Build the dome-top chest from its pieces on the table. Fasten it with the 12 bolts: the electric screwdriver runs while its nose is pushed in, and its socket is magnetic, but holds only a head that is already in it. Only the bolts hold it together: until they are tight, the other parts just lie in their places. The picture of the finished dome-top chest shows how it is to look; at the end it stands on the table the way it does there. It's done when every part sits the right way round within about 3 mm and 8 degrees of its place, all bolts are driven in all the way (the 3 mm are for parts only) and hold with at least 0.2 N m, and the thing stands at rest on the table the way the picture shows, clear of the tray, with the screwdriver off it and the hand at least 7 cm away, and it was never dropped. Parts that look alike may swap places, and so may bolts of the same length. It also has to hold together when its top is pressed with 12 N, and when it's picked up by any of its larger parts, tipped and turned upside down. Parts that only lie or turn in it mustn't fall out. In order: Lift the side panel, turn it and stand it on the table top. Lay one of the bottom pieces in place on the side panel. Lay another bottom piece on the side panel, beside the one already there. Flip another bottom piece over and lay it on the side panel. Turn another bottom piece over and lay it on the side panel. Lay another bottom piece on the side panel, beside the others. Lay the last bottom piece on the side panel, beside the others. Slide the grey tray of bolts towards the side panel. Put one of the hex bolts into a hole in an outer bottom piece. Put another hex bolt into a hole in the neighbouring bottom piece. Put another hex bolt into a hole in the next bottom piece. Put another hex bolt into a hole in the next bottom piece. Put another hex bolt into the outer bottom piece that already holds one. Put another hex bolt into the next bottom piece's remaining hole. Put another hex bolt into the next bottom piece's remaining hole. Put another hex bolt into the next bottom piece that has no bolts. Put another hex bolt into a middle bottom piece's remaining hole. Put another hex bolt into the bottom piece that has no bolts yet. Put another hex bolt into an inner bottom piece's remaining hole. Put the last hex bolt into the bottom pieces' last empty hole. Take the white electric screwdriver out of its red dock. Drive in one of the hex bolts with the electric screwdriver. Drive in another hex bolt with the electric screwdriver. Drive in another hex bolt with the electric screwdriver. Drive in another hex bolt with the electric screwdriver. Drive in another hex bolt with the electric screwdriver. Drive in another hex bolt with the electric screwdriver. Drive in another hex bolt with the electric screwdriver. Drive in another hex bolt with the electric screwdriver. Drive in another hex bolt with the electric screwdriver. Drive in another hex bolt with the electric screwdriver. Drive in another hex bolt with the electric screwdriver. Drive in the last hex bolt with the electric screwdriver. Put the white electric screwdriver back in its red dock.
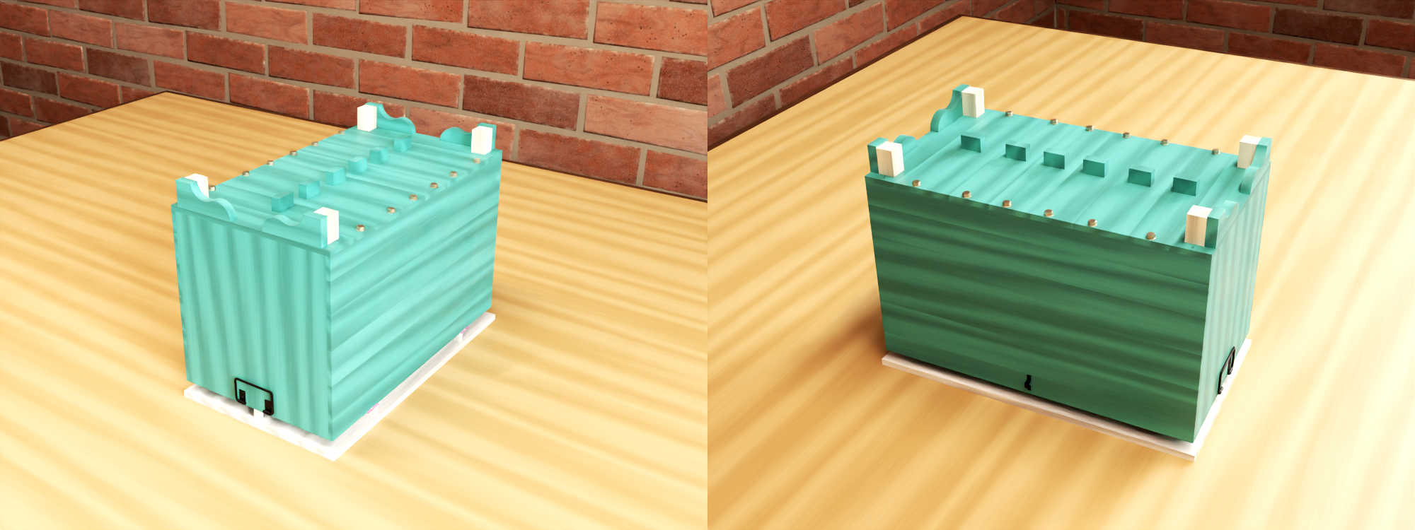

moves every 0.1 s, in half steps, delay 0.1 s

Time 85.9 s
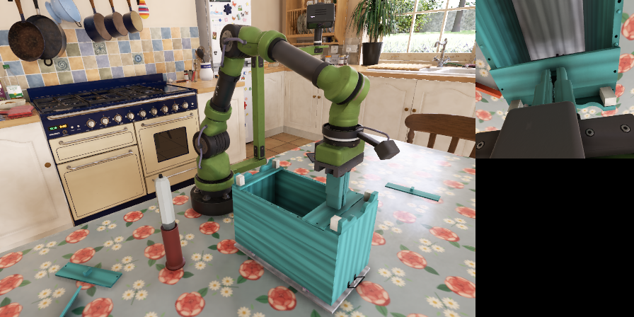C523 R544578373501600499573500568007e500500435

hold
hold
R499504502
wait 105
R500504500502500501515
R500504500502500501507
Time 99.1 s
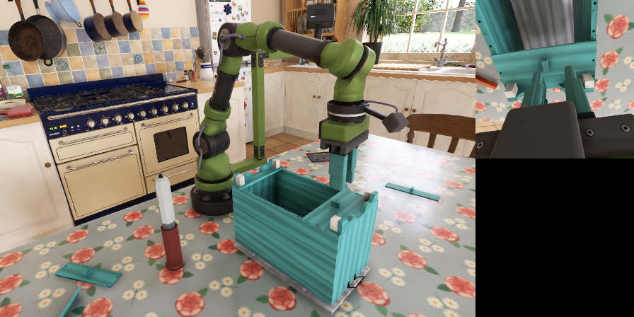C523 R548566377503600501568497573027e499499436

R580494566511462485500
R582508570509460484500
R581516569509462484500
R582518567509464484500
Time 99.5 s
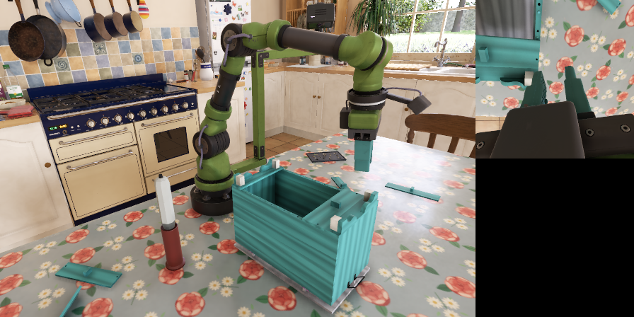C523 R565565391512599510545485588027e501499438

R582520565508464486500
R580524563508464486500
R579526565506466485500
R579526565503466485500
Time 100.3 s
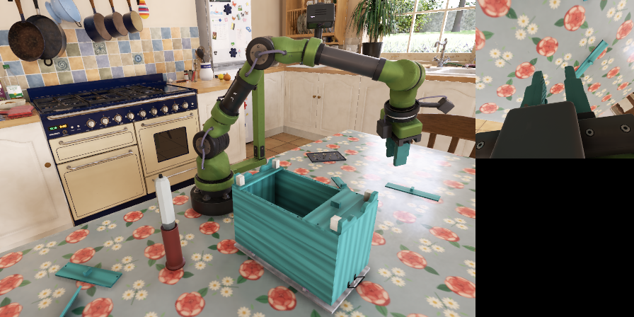C523 R598575420522594528490474596027e515507436

R574534569498470486500
R574534569496470485500
R572534568496470485500
R572534568495470484500
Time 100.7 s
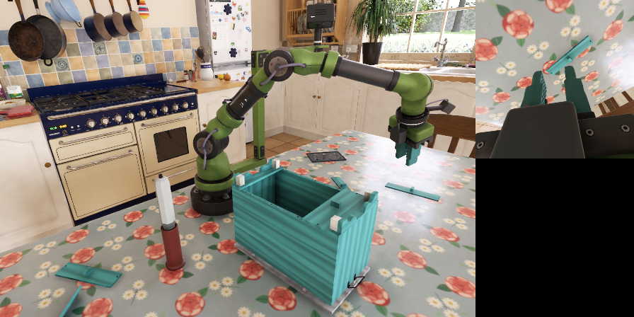C523 R614583435524592531466478592027e525514437

R569536568492470484500
R570540571492470484500
R568544567492472484500
R564548564489472485500
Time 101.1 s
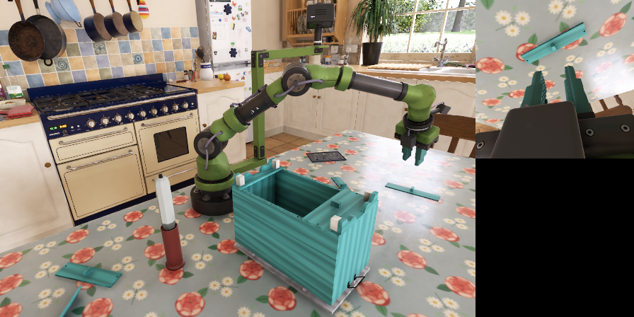C523 R629591450527591532445487582027e536524441

R555554557488472486500
R543562549488474489500
R528560530492482494500
R511550513495490496500
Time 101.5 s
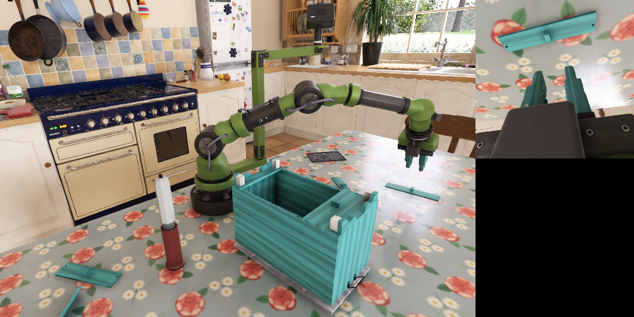C523 R639603462529591531429499570027e545537447

R503530500497496498500
hold
hold
hold
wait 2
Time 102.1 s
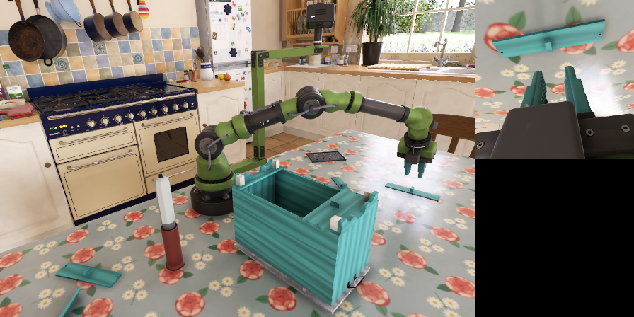C523 R640608463529591530427501568027e547541448

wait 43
R498508499
R498524499
R500538497
R499546494
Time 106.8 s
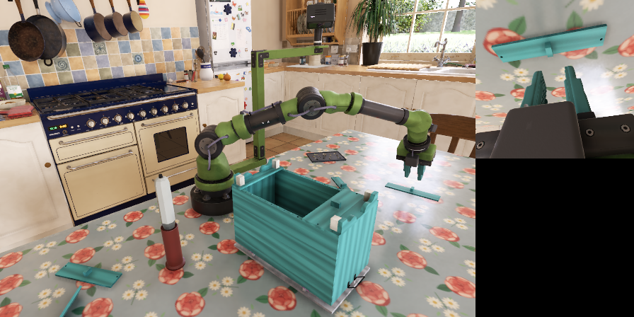C523 R640611463529591530427501568027e547542448

R500546493
R501538496
R500526500
R500512500
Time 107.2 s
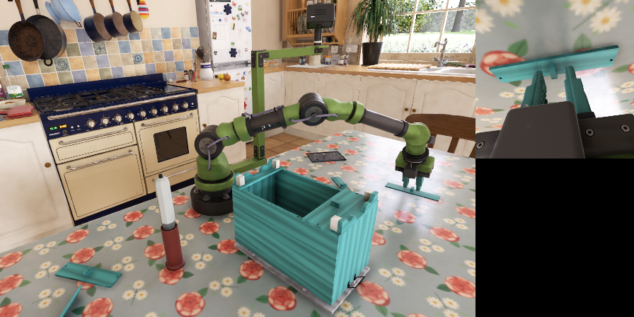C523 R640620462529591530427501568027e549546447

hold
hold
R500500500500500500473
hold
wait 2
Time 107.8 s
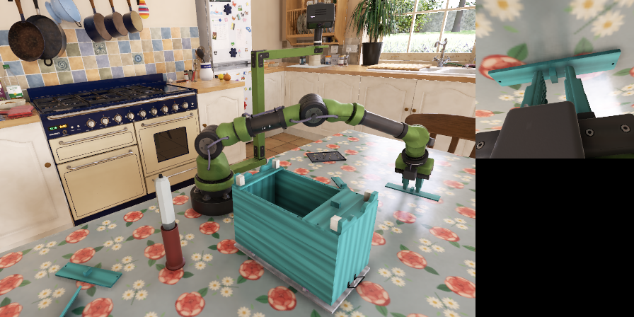C523 R640621462529591530427501568027e549546447

hold
hold
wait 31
R500488500
R502468501
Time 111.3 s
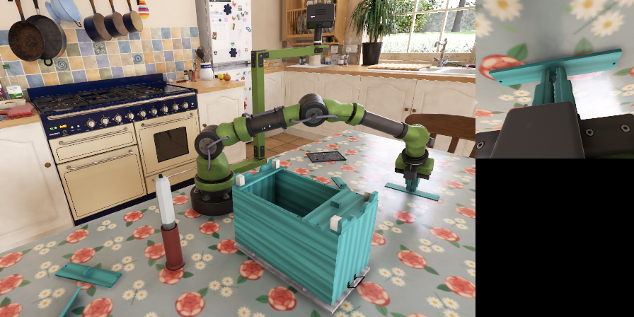C523 R640621462529591530427501568007e549546447

R496442495500502503500
R486418485500506503500
R472410470501512506500
R455416457501520508500
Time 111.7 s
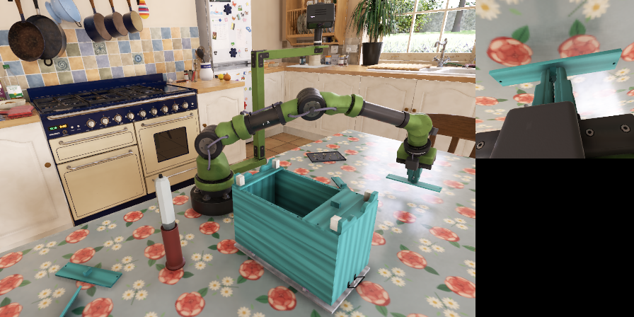C523 R639610460529591529428500570007e546540447

R442428447501526508500
R434436442500528507500e440418481
R429442441500530507500
R426446438500532507500
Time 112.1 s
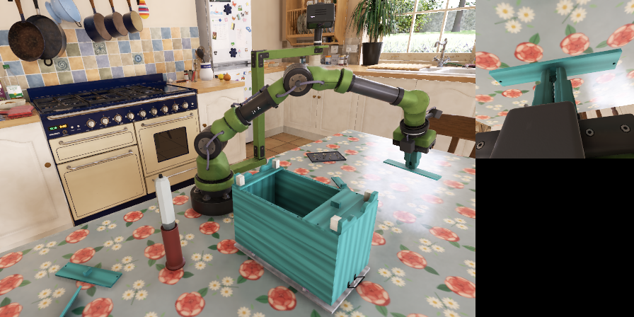C523 R625592448529593524444496583007e532519443

R424450437500532507500
R422452438499534504500
R420454439498534503500
R419456441499534502500
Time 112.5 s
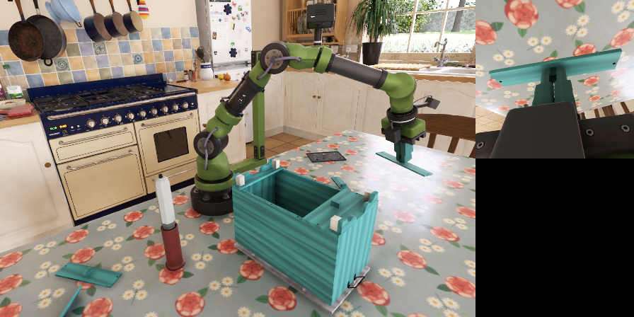C523 R611582436531594517463495593007e521509443

R419458441499534502500
R419458438497536500500
R418460440496536499500
R415460440497536498500
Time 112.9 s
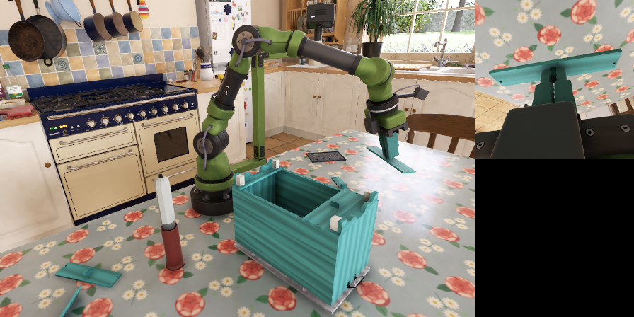C523 R594573423534594508488496599007e505499446

R415462440497536498500
R414466437497536498500
R414470435495536496500
R414474435495538496500
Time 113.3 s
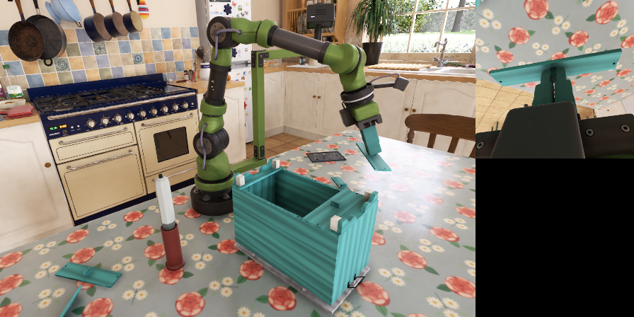C523 R576565410537593496514498599007e490494450

R413480436497540498500
R410486437497540498500
R411494435498540496500
R412502433498542496500
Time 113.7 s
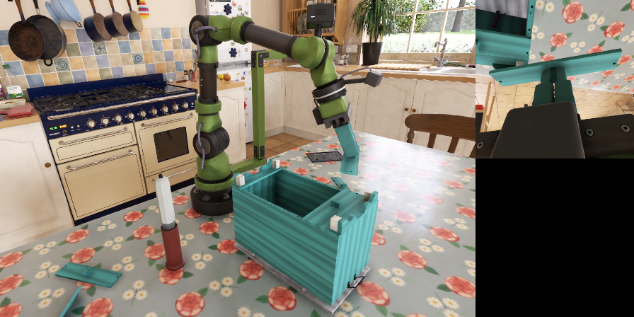C523 R557560395537591483542500591007e479492455

R419520441498542499500
R431540452499538502500
R452554467499530502500
R476554485502518501500
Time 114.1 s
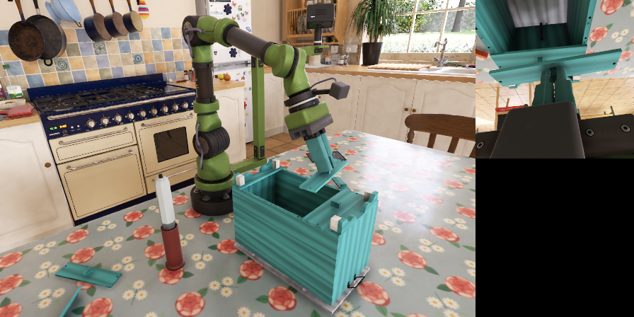C523 R540564383531591472567500574007e475492456

R492540497502508501500
hold
hold
R502500501
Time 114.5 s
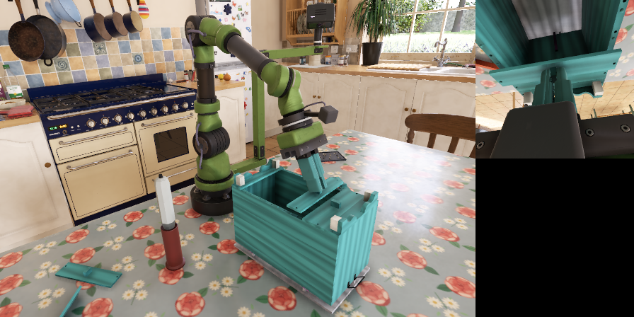C523 R537573380528591470573500568007e476492455

hold
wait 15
R500502500
R500510500
R500516500
